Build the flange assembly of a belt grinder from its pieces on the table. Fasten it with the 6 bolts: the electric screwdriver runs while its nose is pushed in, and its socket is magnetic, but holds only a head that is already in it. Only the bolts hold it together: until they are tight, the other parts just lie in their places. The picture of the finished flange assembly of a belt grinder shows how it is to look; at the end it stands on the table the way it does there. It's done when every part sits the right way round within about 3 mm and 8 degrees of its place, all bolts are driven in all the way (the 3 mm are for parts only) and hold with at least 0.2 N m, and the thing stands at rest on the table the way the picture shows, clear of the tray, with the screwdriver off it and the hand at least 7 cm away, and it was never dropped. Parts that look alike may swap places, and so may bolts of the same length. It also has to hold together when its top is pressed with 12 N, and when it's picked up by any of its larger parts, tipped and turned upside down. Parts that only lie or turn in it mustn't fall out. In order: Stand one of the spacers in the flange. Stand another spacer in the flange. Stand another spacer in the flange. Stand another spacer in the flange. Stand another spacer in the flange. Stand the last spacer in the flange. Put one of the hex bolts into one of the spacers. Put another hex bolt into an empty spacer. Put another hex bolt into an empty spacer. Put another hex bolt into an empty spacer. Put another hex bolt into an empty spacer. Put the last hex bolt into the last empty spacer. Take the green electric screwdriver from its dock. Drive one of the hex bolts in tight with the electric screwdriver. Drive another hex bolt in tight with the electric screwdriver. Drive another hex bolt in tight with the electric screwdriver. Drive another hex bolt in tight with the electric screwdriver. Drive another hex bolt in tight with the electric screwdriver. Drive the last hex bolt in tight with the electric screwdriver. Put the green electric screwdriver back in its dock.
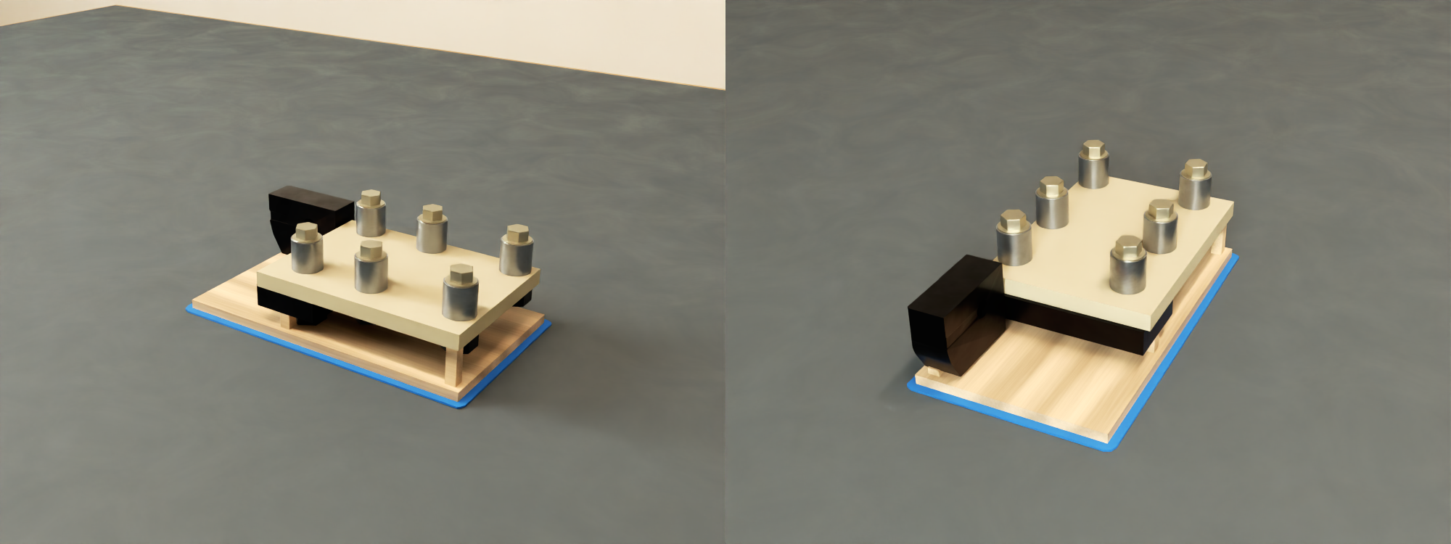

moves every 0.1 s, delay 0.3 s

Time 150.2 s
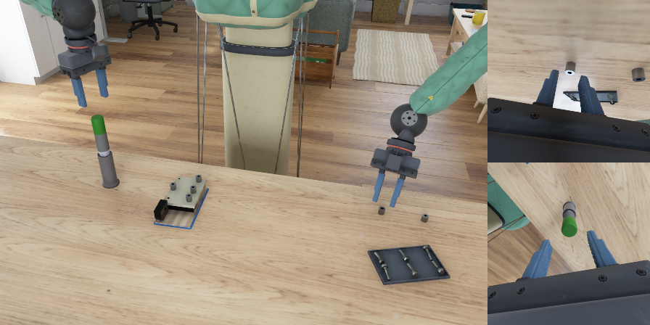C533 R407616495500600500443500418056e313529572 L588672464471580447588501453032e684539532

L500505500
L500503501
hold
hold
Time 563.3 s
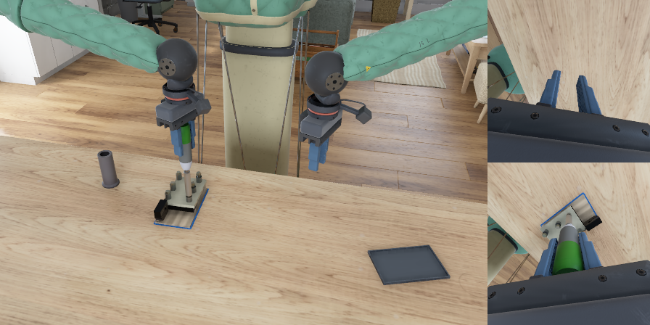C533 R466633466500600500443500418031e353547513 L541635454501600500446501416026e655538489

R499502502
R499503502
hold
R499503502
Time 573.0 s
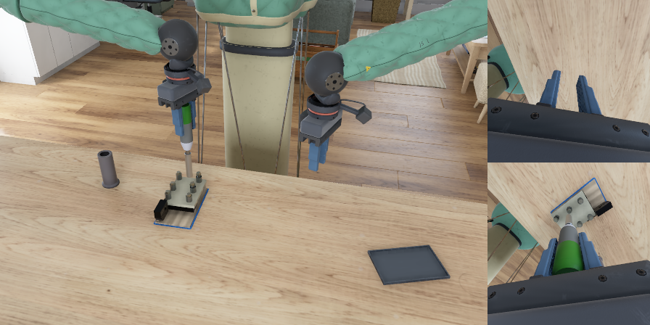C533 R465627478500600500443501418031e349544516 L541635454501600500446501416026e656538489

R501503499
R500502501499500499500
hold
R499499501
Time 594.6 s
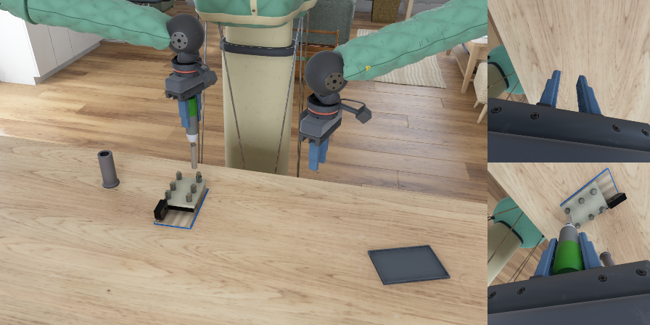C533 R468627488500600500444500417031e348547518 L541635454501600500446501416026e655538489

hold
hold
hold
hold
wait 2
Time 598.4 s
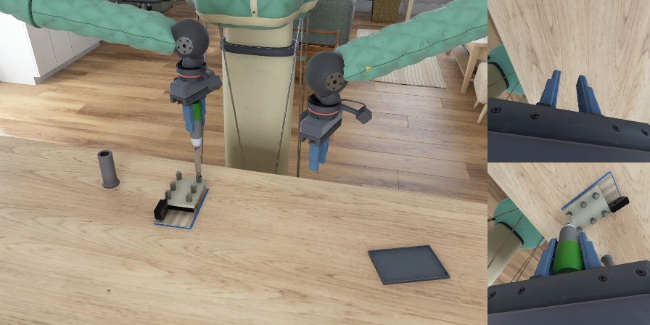C533 R470629487500600500444500417031e351548516 L541635454501600500446501416026e656539489

R500499501
R501500502
R500501502
R500501502
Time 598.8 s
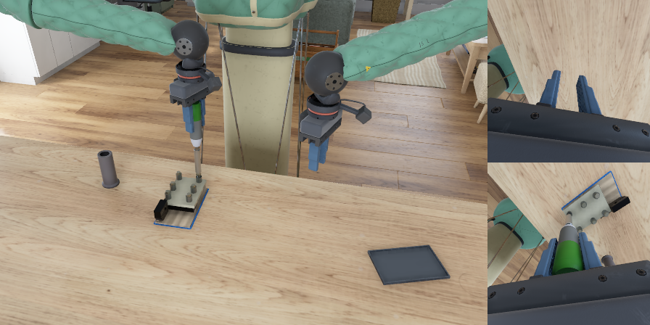C533 R470630487500600500444500417031e351548516 L541635454501600500446501416026e656539489

hold
hold
hold
R499501502
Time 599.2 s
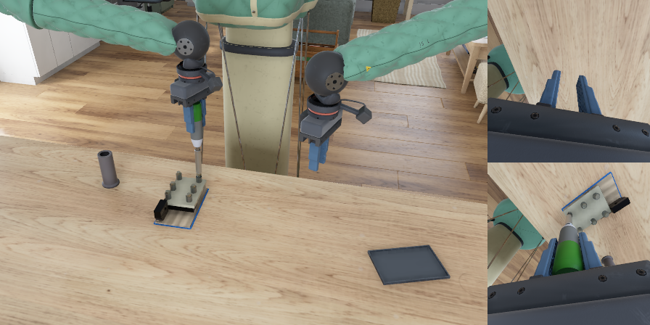C533 R471630487500600499444499417031e351549516 L541635454501600500446501416026e656539489

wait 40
R499499501
R500496501
R499494503
R497491505
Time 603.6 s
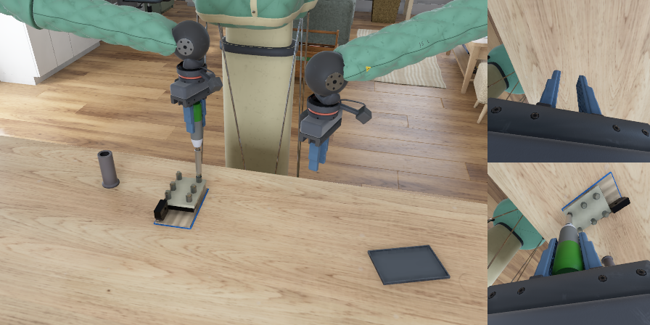C533 R471630487500600499444499417031e351549516 L541635454501600500446501416026e656539489

R495490506
R494492506
R496495505
R498497503
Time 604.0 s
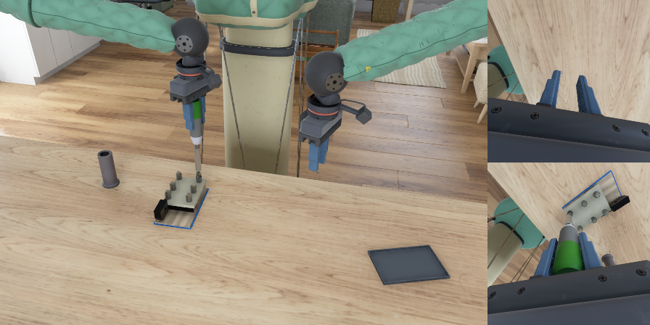C533 R470628488500600500444500417031e350548516 L541635454501600500446501416026e656539489

hold
hold
hold
hold
hold
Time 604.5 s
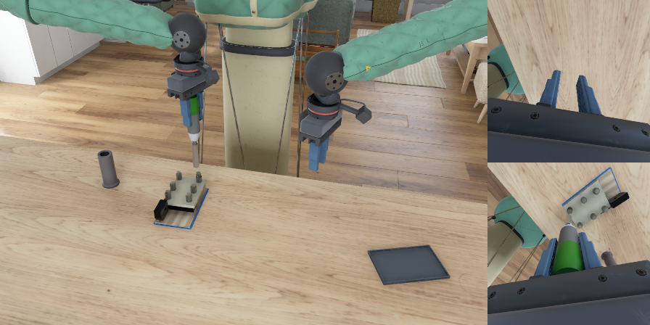C533 R469627489500600500444500417031e349547517 L541635454501600500446501416026e656539489

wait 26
R500498501
R501499498
R503500495
R503501496
R502502498
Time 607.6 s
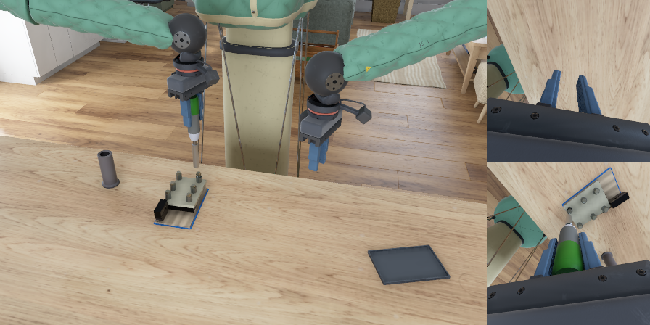C533 R469627489500600500444500417031e349547517 L541635454501600500446501416026e656539489

R500502500
R499501501
R498500501
R498500501
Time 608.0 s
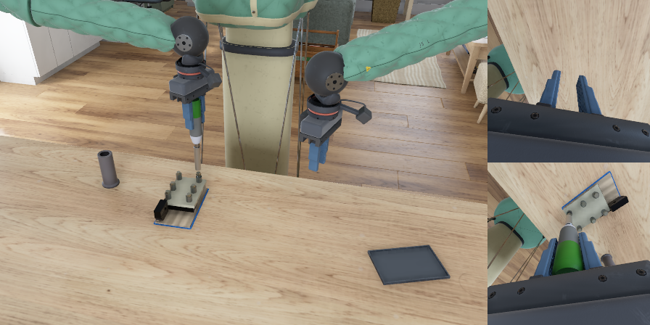C533 R470628487500600500444500417031e351548516 L541635454501600500446501416026e656539489

R499500501
R499500501
R499500501
R499500501
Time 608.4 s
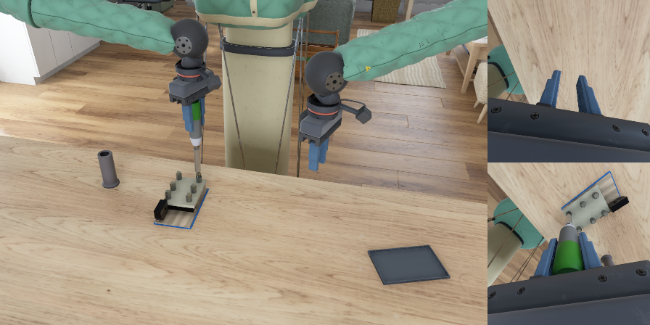C533 R470629487500600500444500417031e350548516 L541635454501600500446501416026e656539489

R499500501
hold
R499500502
hold
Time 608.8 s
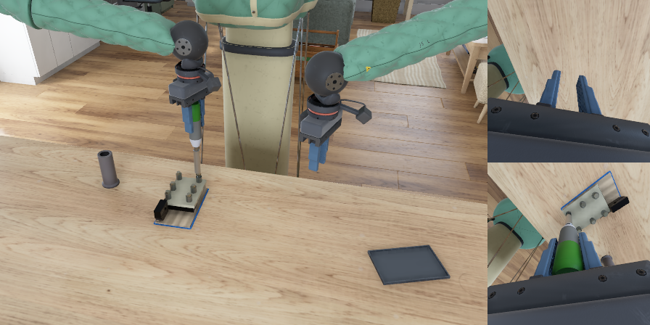C533 R470630487500600500444500417031e350549516 L541635454501600500446501416026e656539489

hold
hold
hold
hold
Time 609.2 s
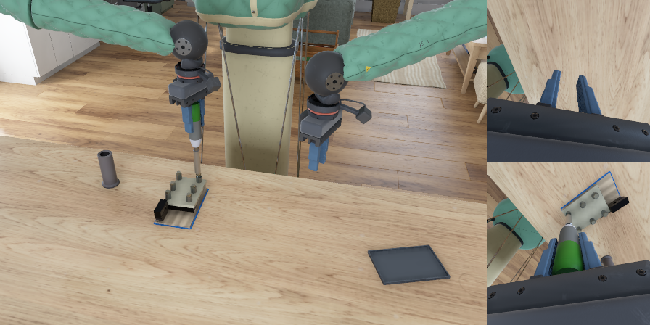C533 R470630487500600500444500417031e350549516 L541635454501600500446501416026e656539489

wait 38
R500499501
R500496501
R499494502
R497491505
R496491507
R495493507e498495502
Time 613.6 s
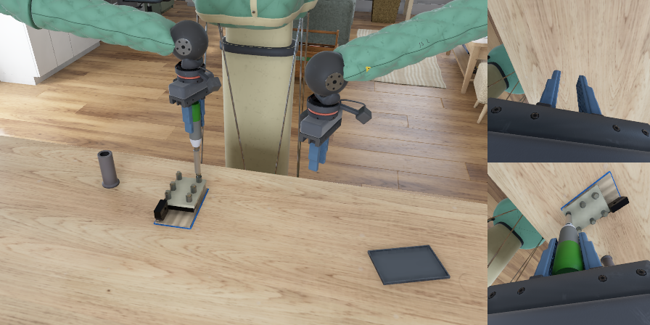C533 R470630487500600500444500417031e350549516 L541635454501600500446501416026e656539489

R497496506
hold
hold
hold
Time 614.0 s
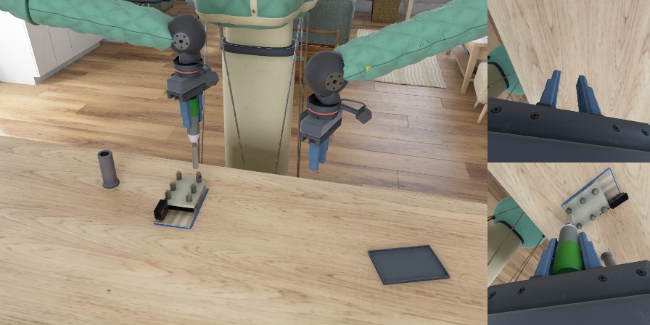C533 R468627489500600500443500418031e349547517 L541635454501600500446501416026e656538489

R499498501
hold
hold
hold
hold
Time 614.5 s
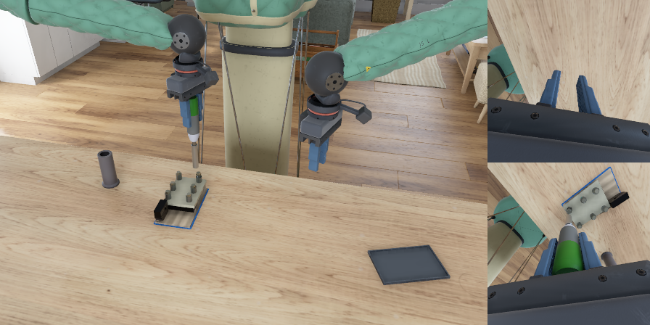C533 R468627489500600500444500417031e349547517 L541635454501600500446501416026e655538489

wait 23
R500498501
R502498498
R503499496
R503501496
R502502497
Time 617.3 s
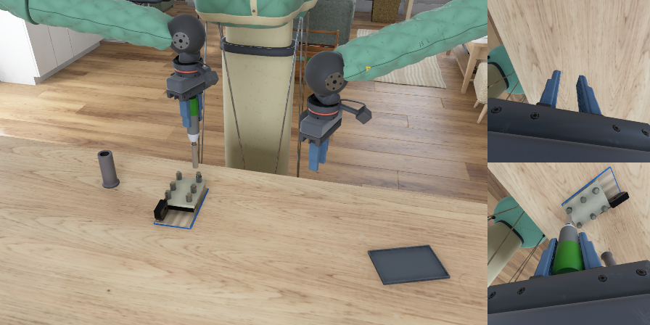C533 R468627489500600500444500417031e349547517 L541635454501600500446501416026e655538489

R501502499
R500501501
R499501502
hold
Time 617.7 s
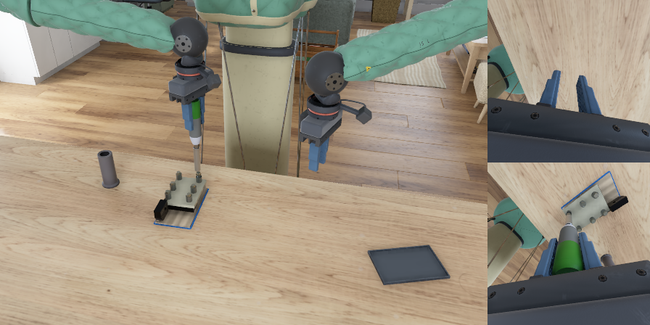C533 R470629487500600500444500417031e350547516 L541635454501600500446501416026e655538489

R499499501
R499499501
R500500501
R500500501
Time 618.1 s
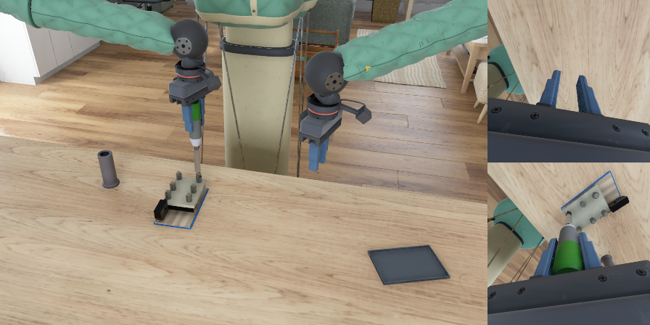C533 R470629487500600500444500417031e350548516 L541635454501600500446501416026e655538489

R499500501
R499500502
R499500502
hold
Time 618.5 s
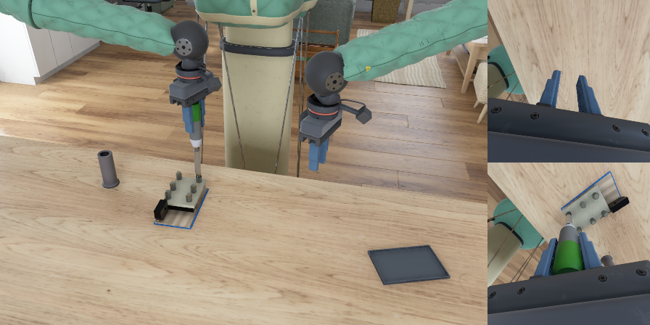C533 R470630487500600500444500417031e351549516 L541635454501600500446501416026e655538489

hold
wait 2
R499501501
R499503501
R498504502
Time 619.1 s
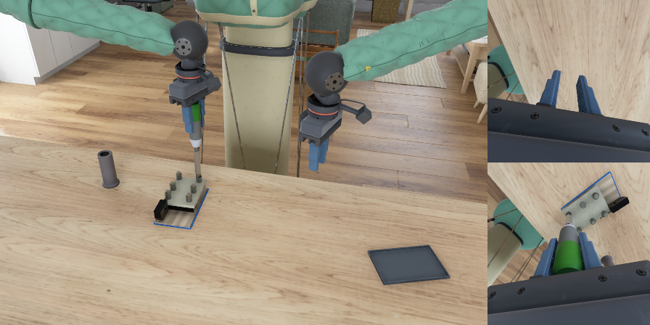C533 R470630487500600500444500417031e350549516 L541635454501600500446501416026e655538489

hold
hold
R499502501
hold
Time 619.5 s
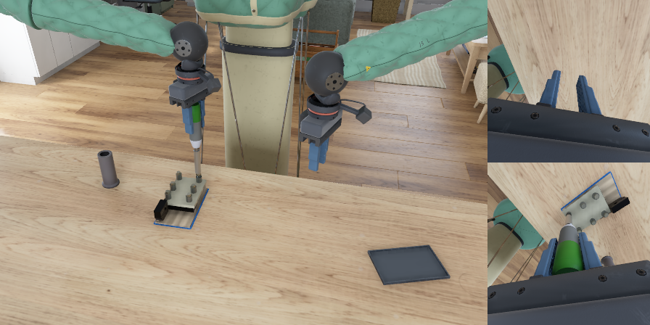C533 R470631487500600500444500417031e350549516 L541635454501600500446501416026e655538489

hold
R499497502
R499497503
R500497503
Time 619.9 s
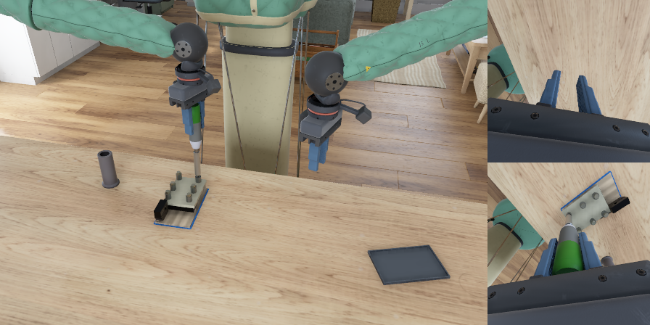C533 R470632487500600500444500417031e351549516 L541635454501600500446501416026e655538489

R501499502
hold
R500500501
R499501501
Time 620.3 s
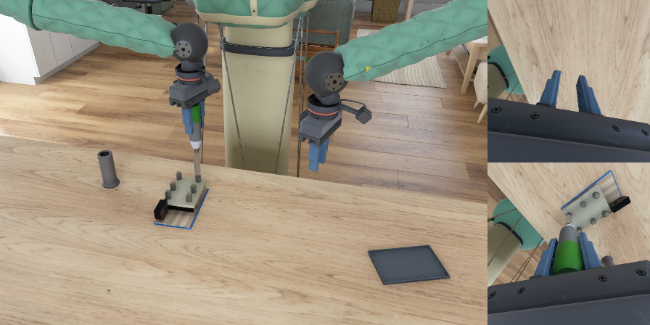C533 R470631487500600500444500417031e351549516 L541635454501600500446501416026e655538489

R498502501
R498503501
R499504501
hold
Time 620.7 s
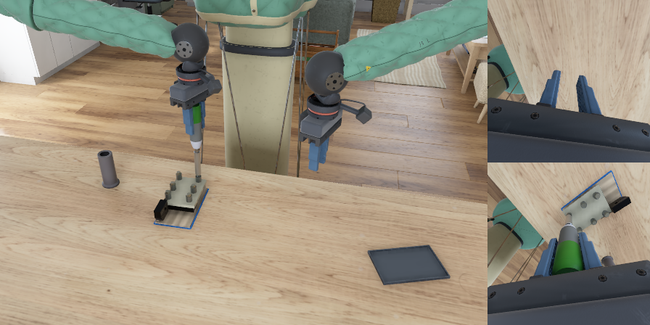C533 R470632487500600500444500417031e351549516 L541635454501600500446501416026e655538489

R499502502
R498502502
R498503501
hold
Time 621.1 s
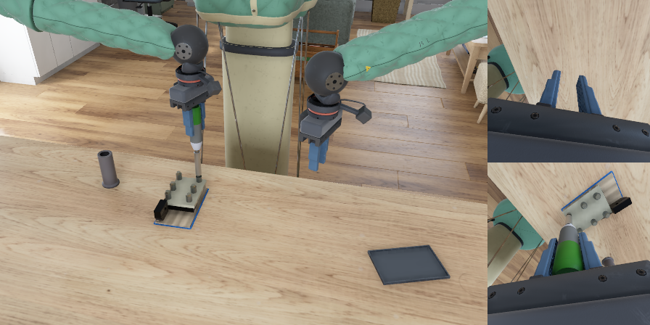C533 R470632487500600500444500417031e351550516 L541635454501600500446501416026e655538489

hold
R499503501
hold
hold
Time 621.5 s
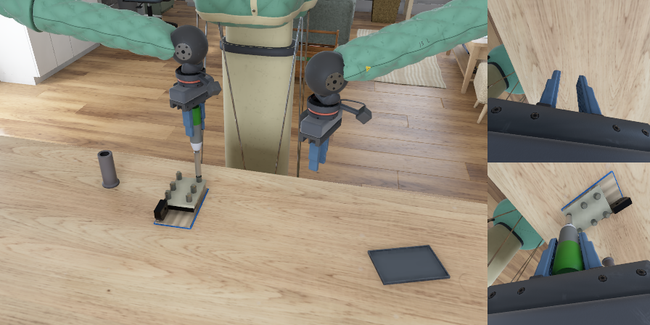C533 R470633487501600500444500417031e351550517 L541635454501600500446501416026e655538489

hold
R499503501
hold
hold
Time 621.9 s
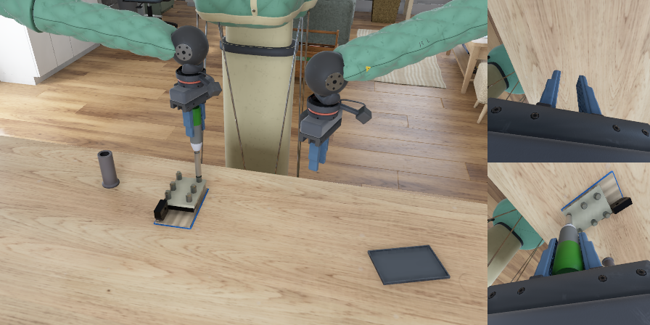C533 R470633487500600500444500417031e351550516 L541635454501600500446501416026e655538489

hold
R498503501
hold
R498503501
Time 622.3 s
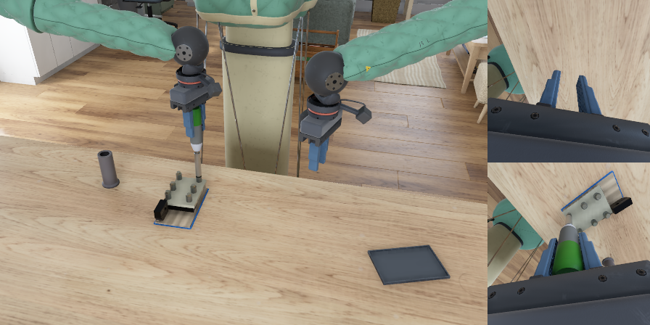C533 R470633487500600500444500417031e351551516 L541635454501600500446501416026e655538489

R499503501
hold
R499503501
R498503501
